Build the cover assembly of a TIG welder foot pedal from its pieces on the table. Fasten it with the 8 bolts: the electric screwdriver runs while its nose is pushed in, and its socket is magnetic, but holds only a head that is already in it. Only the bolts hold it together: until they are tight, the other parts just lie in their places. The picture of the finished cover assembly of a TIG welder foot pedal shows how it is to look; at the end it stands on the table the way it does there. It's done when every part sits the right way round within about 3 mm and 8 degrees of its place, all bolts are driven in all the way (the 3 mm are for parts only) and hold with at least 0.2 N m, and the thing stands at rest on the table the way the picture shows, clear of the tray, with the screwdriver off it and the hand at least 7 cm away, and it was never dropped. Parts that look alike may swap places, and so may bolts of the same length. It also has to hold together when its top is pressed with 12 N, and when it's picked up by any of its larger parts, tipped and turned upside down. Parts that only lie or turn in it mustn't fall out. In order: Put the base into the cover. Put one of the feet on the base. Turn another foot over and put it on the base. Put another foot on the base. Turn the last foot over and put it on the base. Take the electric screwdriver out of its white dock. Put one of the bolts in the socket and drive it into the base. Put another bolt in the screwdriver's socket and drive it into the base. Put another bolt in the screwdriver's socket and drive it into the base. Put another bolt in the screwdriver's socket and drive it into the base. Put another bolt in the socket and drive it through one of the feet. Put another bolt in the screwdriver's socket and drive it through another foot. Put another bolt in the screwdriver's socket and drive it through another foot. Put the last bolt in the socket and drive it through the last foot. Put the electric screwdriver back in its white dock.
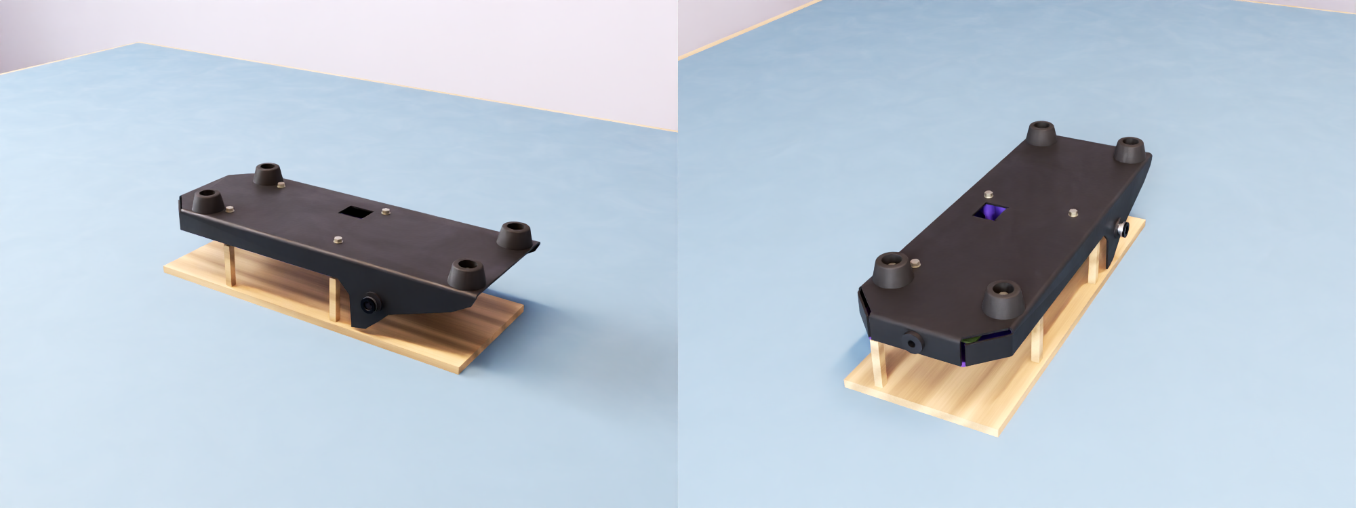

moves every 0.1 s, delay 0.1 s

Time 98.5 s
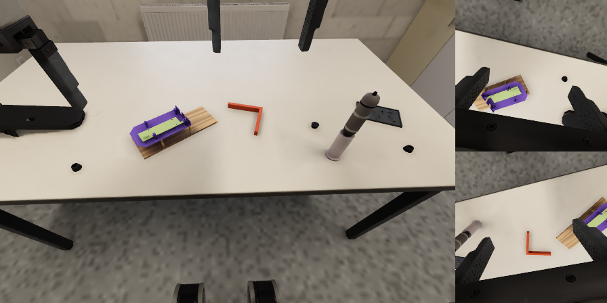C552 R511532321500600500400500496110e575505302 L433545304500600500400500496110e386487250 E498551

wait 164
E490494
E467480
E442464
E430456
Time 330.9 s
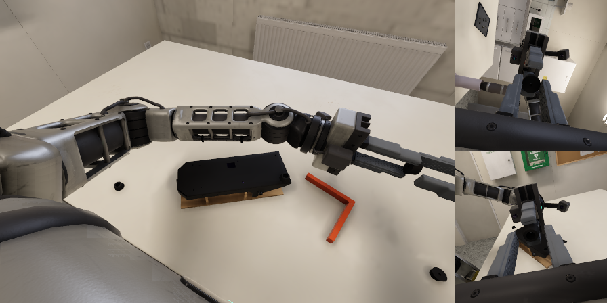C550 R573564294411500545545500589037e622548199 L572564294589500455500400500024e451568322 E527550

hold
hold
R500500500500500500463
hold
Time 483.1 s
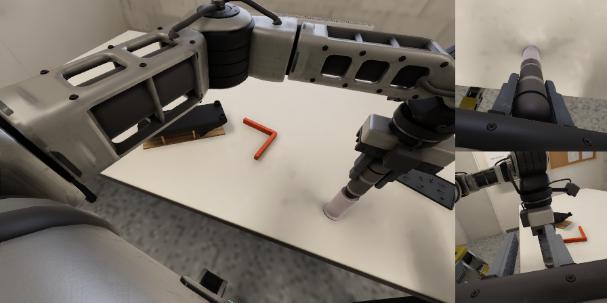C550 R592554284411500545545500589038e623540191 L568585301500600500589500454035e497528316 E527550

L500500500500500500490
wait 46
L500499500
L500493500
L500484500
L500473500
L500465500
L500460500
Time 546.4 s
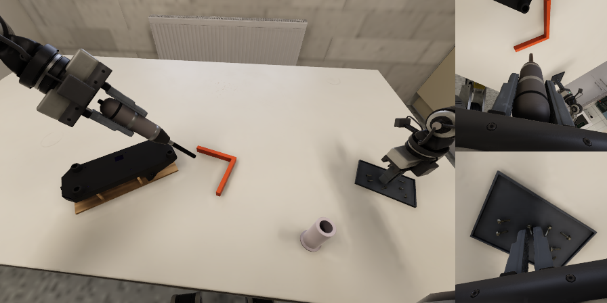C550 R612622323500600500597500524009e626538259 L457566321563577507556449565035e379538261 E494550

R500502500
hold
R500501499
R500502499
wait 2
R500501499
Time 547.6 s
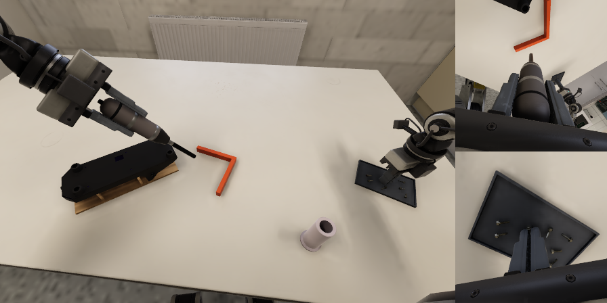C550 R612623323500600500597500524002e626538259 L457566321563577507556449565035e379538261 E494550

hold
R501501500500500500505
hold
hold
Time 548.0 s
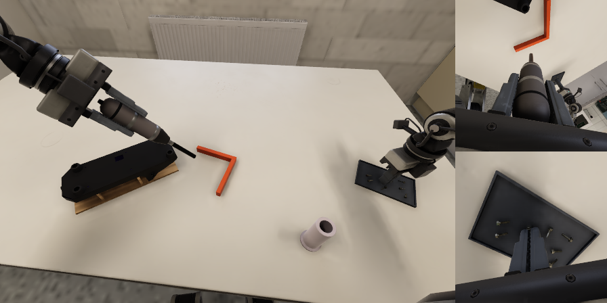C550 R612623323500600500597500524002e626538259 L457566321563577507556449565035e379538261 E494550

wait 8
Re500507497
hold
hold
hold
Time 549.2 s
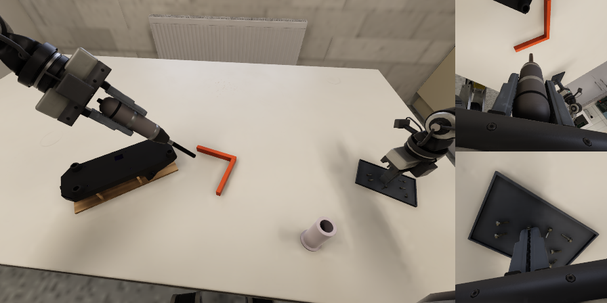C550 R612622323500600500597500524002e626539258 L457565321563577507556449565035e379537261 E494550

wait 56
R500500500500500500492
R499493500500499501500
R497484500500496502500
R485480500500490505500
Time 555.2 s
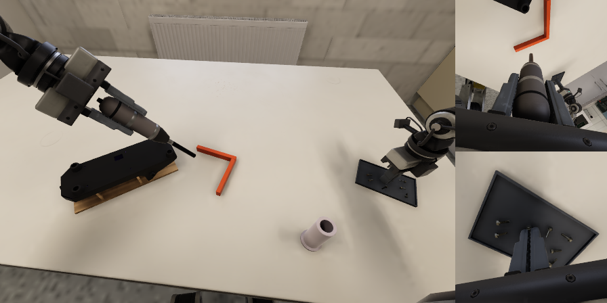C550 R611620323499600500597501526002e626538257 L457565321563577507556449565035e379537261 E494550

R472482500500485508500
R459487501500482509500
R451490502501481510500
R447493500501482510500
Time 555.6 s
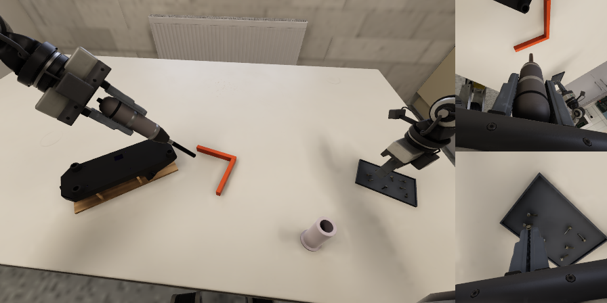C550 R595613324486599499586512550002e626539259 L457565321563577507556449565035e379537261 E494550

R448494500502484509500
R447495500502485508500
R447496501502486508500
R448496501503486509500
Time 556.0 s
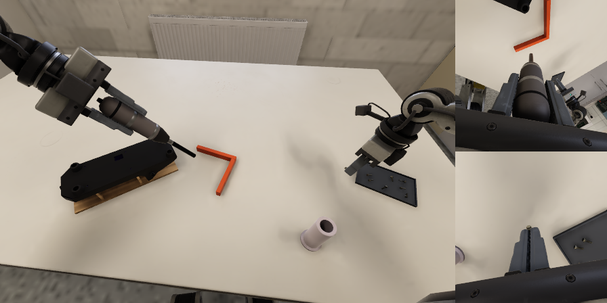C550 R576611324476597497572519566002e623543265 L457565321563577507556449565035e379537261 E494550

R448496500504486509500
R448497500504486508500
R447497500504487508500
R447497500504487508500
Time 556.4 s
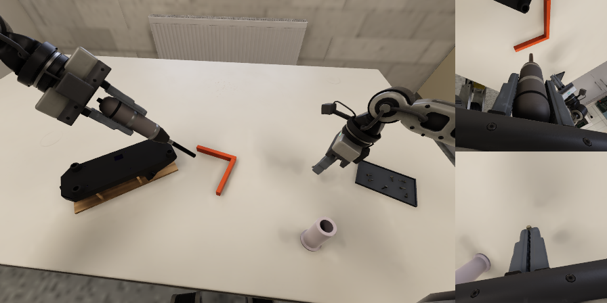C550 R550609324464593496552524582002e618550273 L457565321563577507556449565035e379537261 E494550

R448497500505487508500
R448497500505488508500
R448496500506488508500
R448496501506487508500
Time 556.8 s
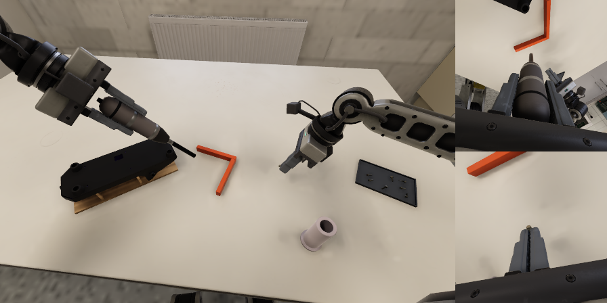C550 R528608324454589495533522592002e609557281 L457565321563577507556449565035e379537261 E494550

R449496501506487509500
R449496500507488509500e474511518
R448494500508488509500
R448493500509487509500
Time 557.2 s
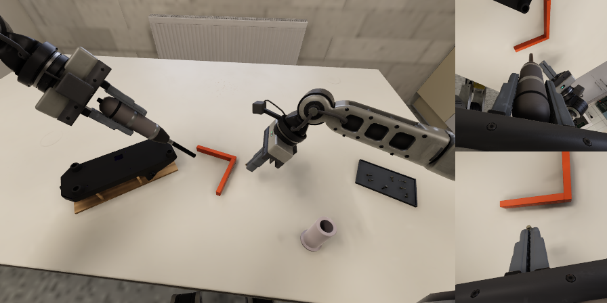C550 R509607324446584494515516598002e598563290 L457566321563577507556449565035e379537261 E494550

R450492500509487510500
R458490499509488510500
R466488499508489509500
R478489499506493506500
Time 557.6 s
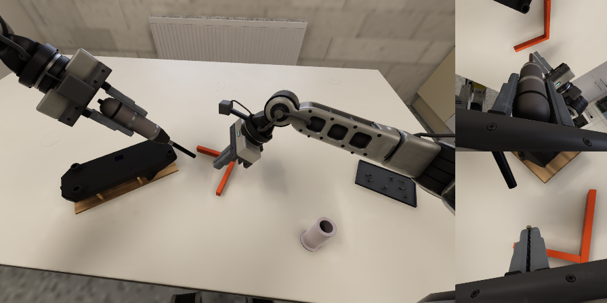C550 R487602324435575493493503600002e587567295 L457566321563577507556449565035e379538261 E494550

R487490500503497503500
R495494500501499501500
hold
hold
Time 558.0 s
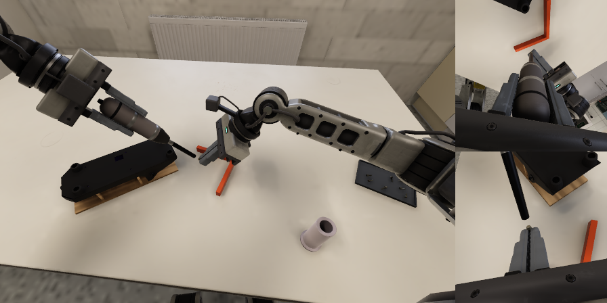C550 R484600324433574493490500599002e585567296 L457566321563577507556449565035e379538261 E494550

hold
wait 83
L501501500
L503503501502503500500
L505506500507509500500
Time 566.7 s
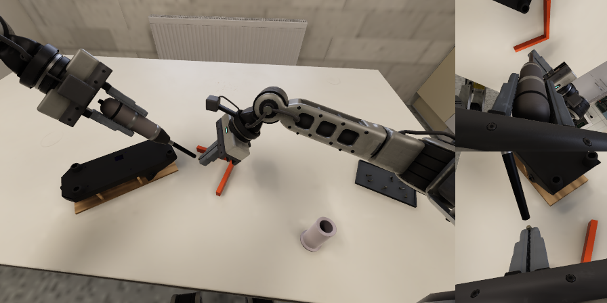C550 R484600324433574493490500599002e585567296 L457566321563577506557448563035e379538262 E494550

R500499500 L505506500511513501500
L504504500513515501500
L502501500513515501500
L501501500513515500500
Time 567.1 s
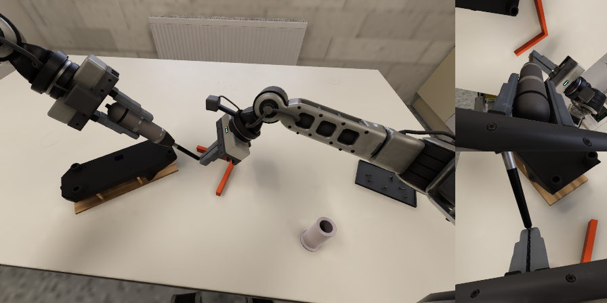C550 R484600324433574493490500599002e585567296 L459568321563577507570439537035e380540262 E494550

L500501500513515501500
L500501500512515501500
L500501500512515501500
L500500500513515501500
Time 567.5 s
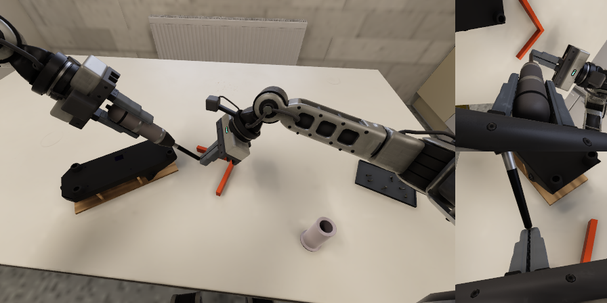C550 R484600324433574493490500599002e585567296 L459569321564577507576436512035e380541262 E494550

L501500500513515501500
L502500500513515501500
L501500499512515501500
L501499499513515501500
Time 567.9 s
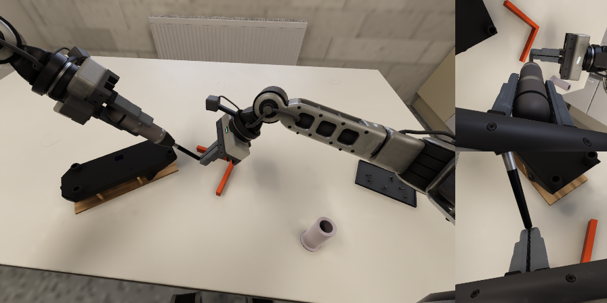C550 R484600324433574493490500599002e585567296 L459569321564577507576439479035e380542262 E494550

L500499499513515501500
L500500499512515501500
L500501499512515500500
L500501500512515501500
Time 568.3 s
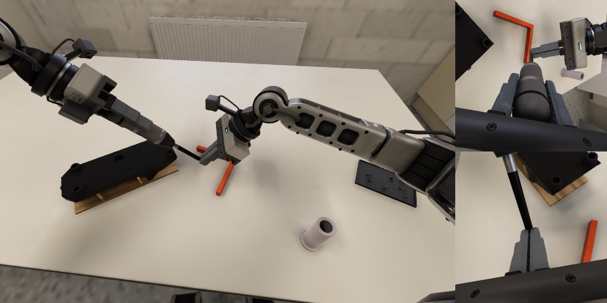C550 R484600324433574493489500599001e585567296 L459569321564576507569446452035e380543262 E494550

L500501500512515501500
L500500500512515501500
L500500500512515501500
L501500500513516501500
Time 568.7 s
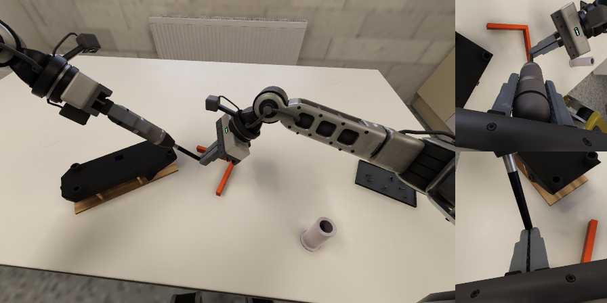C550 R484600324433574493490500599001e585567296 L459569321565576507559457432035e380544262 E494550

L501500500513516501500
L500500500512515501500
L500500500510512501500
hold
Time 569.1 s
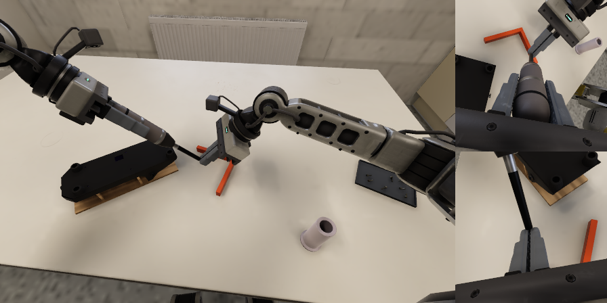C550 R484600324433574493490500599002e585567296 L459569321565576507543471414035e380545262 E494550

L500500499501502500500
hold
hold
L501500500e506517503
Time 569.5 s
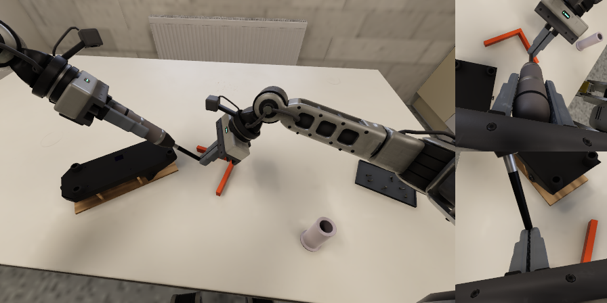C550 R484600324433574493490500599002e585567296 L458569321565576507541472413035e380545262 E494550

hold
hold
hold
hold
hold
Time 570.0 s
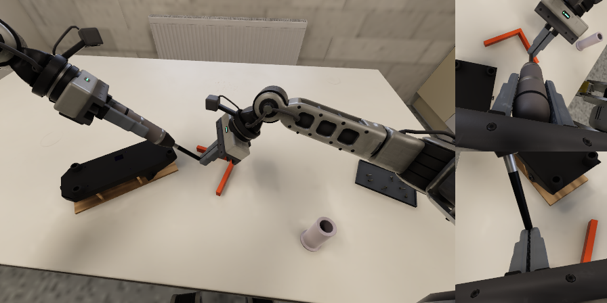C550 R484600324433574493490500599002e585567296 L459569321565576507541472413035e382549262 E494550

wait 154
R499500500500500500514
R499500500500500500508
hold
hold
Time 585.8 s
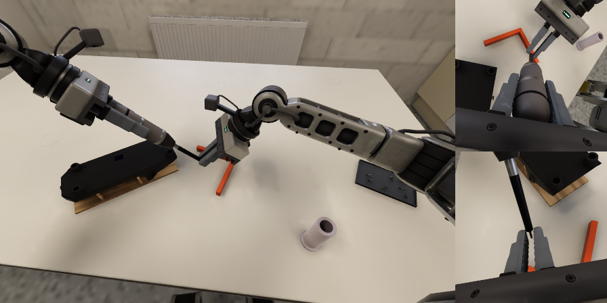C550 R484599324433574493489500599010e585566296 L459569321565576507541472413035e382549262 E494550

R501501500500500500497
hold
R501500500500500500495
hold
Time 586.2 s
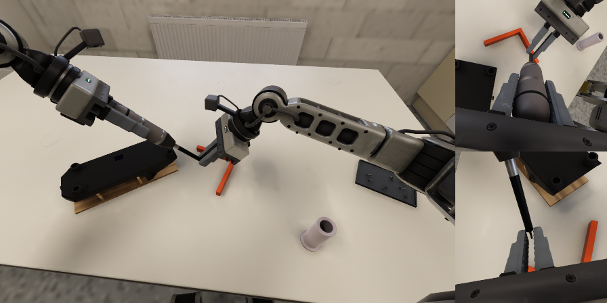C550 R484600324433574493489500599009e585567296 L459570321565576507541472413035e382549262 E494550

R501500500500500500515
hold
hold
R499500499500500501485
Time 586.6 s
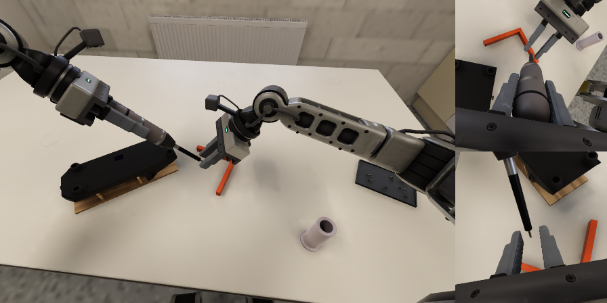C550 R484600324433574493489500599024e585566296 L459569321565576506541472413035e382549263 E494550

hold
R500500500
hold
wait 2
R500500500500500500496
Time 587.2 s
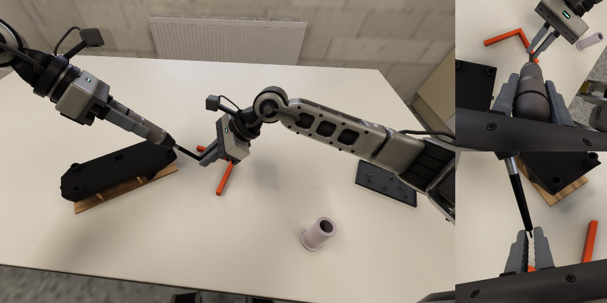C550 R484600324433574493489500599010e585567296 L459569321565576507541472413035e382549263 E494550

R500500500500500500497
R500500500500500500495
R499499499500500500507
hold
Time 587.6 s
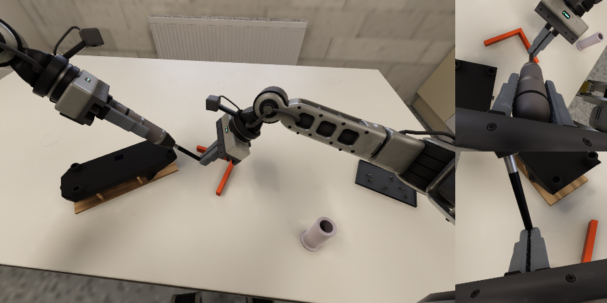C550 R484600324433574493490500599002e585567296 L459569321565576506541472413035e382549263 E494550

R500499500
hold
hold
hold
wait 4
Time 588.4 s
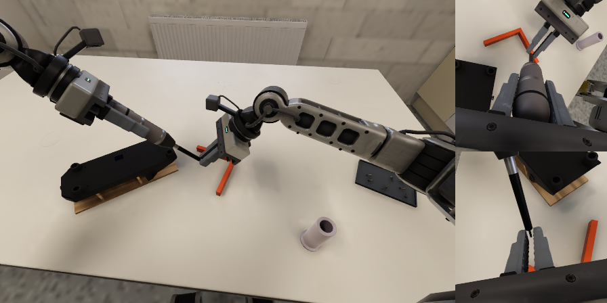C550 R484600324433574493489500599009e585567296 L459569321565576506541472413035e382549263 E494550

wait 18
L499498500
L497495499
L493491499
L491488499
L488484499500500501500
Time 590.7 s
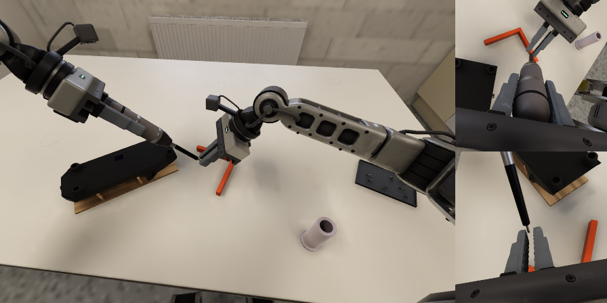C550 R484600324433574493489500599009e585567296 L456566321565576506541472413035e381548262 E494550

L486480499500500504500
L480478500500500507500
L472478501500500510500
R493500500 L465481501499500512500
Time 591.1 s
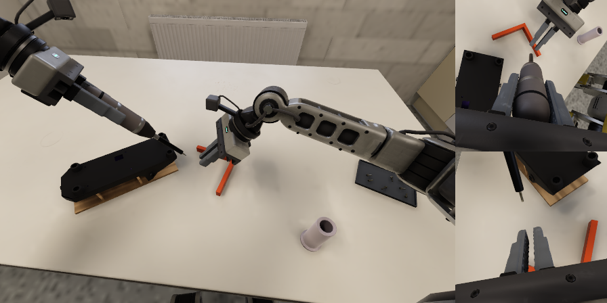C550 R484600324433574493489500599009e585567296 L448558321557582506544476413035e380542262 E494550

R482500500 L462486502499499512500
R468498501 L461490503499499512500
R457496501 L461493503499500512500
R450494501 L462496503499500512500
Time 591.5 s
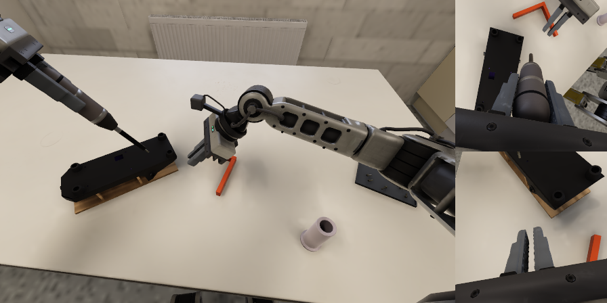C550 R471599324433574493489500599009e574567300 L431553322541591505548483414035e379537263 E494550

R448493501 L463498502499500512500
R448492501 L464500502499500512500e496486495
R447493501 L464503503499500512500
R447495501 L465506503499500512500e497487494
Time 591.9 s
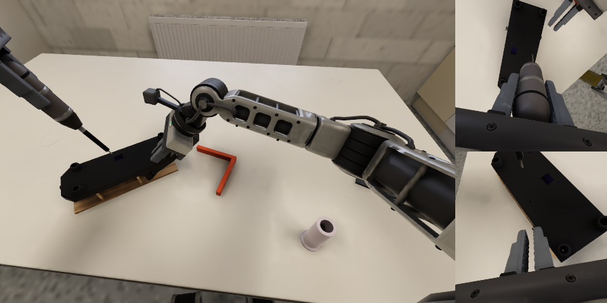C550 R446595325433574492489501599009e553565304 L414554323521598503550491414035e378532261 E494550

R448499502 L469510503499500513500
R457506501 L476515503499500513500
R470516501 L485520502499500512500
R483518501 L494518502500500509500
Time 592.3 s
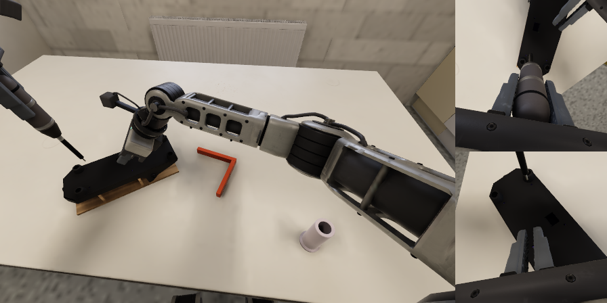C550 R430601325433574492489500599009e534563302 L405563324503600501551499414035e378533260 E494550

R494517500501500501500e493510495 L499515501
R499512500 L501510500500500501500e499501499
hold
hold
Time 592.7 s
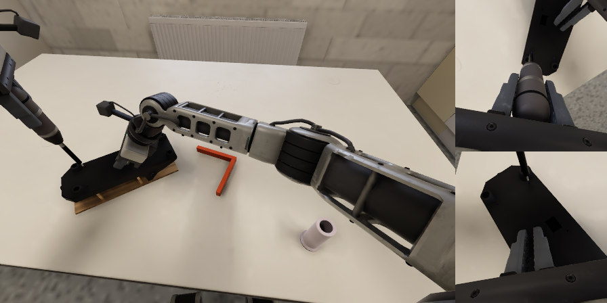C550 R429604325433573493489500599009e532564300 L405565324501600501551501414035e378532260 E494550

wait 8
R500500500
hold
hold
hold
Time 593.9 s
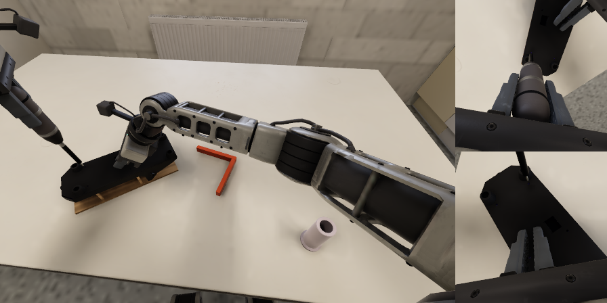C550 R429604325433574493489500599009e532564300 L405565324501600501551501414035e378532260 E494550

hold
hold
hold
hold
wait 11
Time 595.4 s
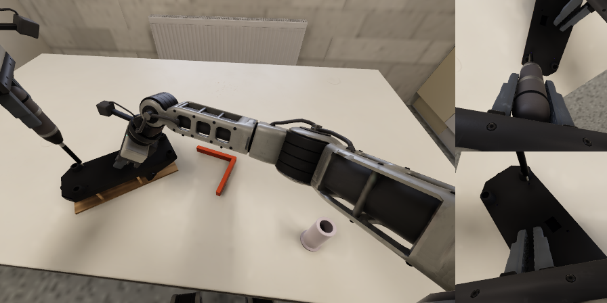C550 R429604325433573493489500599009e532564300 L405565324501600501551501414035e378532260 E494550

hold
hold
hold
hold
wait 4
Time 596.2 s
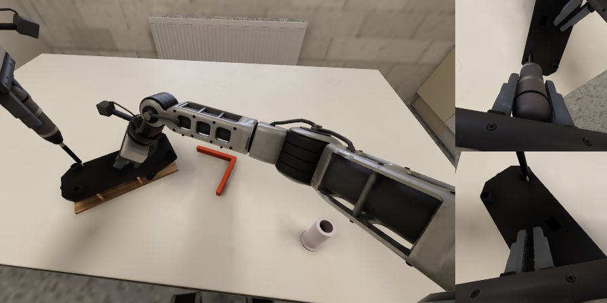C550 R429604325433573493489500599009e532564300 L405565324501600501551501414035e378532260 E494550

hold
hold
hold
hold
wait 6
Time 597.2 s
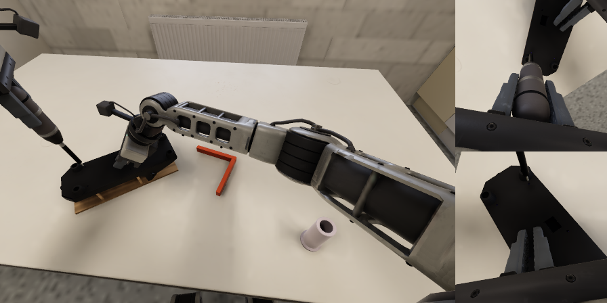C550 R429604325433573493489500599009e532564300 L405565324501600501551501414035e378532260 E494550

hold
hold
hold
hold
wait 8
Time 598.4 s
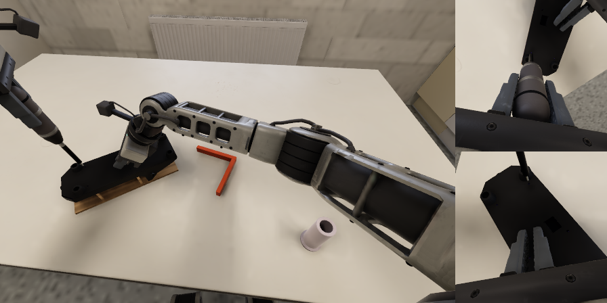C550 R429604325433573493489500599009e532564300 L405565324501600501551501414035e378532260 E494550

hold
hold
hold
hold
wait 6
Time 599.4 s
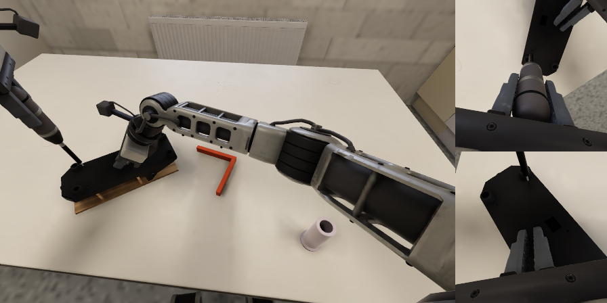C550 R429604325433573493489500599009e532564300 L405565324501600501551501414035e378532260 E494550

hold
hold
hold
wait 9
L501501500
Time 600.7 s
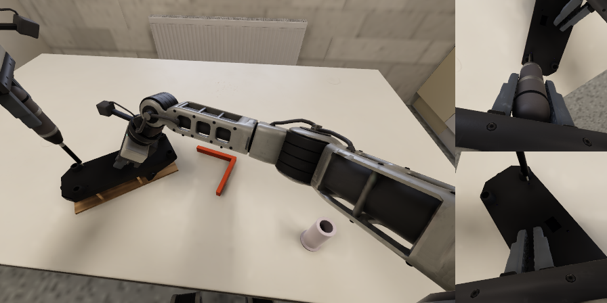C550 R429604325433573493489500599009e532564300 L405565324501600501551501414035e378532260 E494550

L501503501
L501504501
L501503500
L500502499
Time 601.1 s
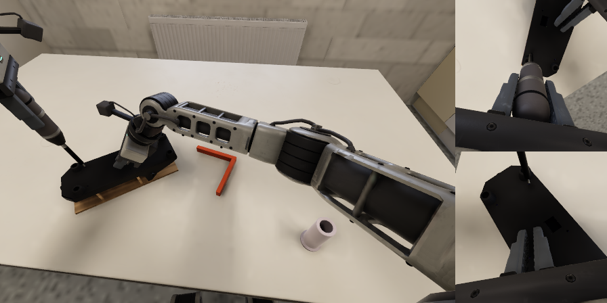C550 R429604325433574493489500599009e532564300 L405567325501600501551501414035e378532260 E494550

L500501500
L500501500
L500501500
L500501500
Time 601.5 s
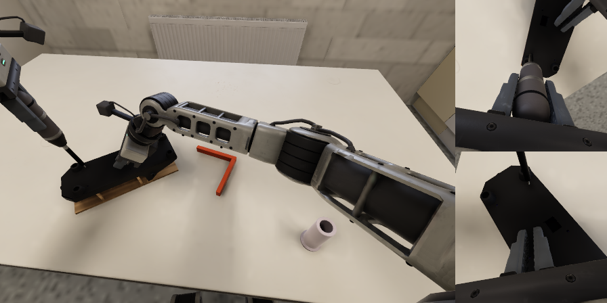C550 R429604325433573493489500599009e532564300 L405568325501600501551501414035e378533260 E494550

L500501500
L500501500
hold
hold
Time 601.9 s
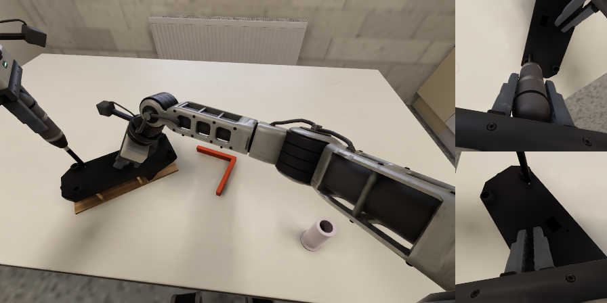C550 R429604325433573493489500599009e532564300 L405569325501600501551501414035e378533260 E494550

hold
hold
Le502507502
hold
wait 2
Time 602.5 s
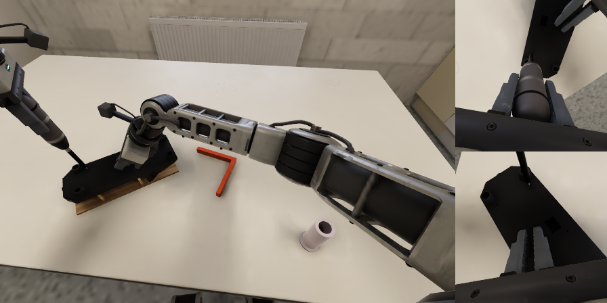C550 R429606325433574493489499599009e532565300 L405571325501600501551501414035e378537260 E494550

hold
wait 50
R500501500
R500503500 L500502500
R500505500 L500505500
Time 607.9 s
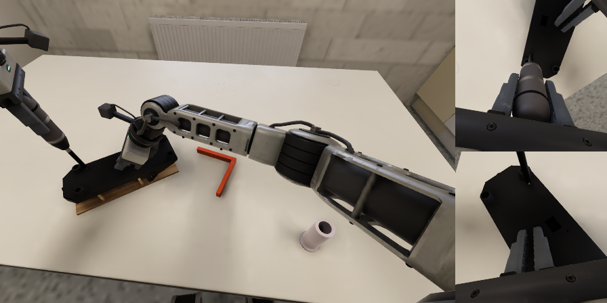C550 R429606325433574493489500599009e532565300 L405571325501600501551501414035e378537260 E494550

R500507500 L501506500
R500507500 L500507500
L500506500
L500505500500500500500
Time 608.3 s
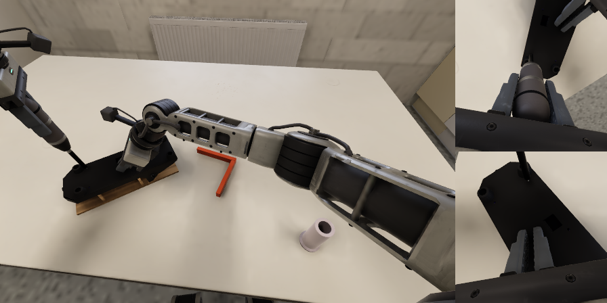C550 R429608325432573493489499599009e532566300 L405572325501600502551501414035e378537260 E494550

hold
hold
R500504500
R500505500 L500506501
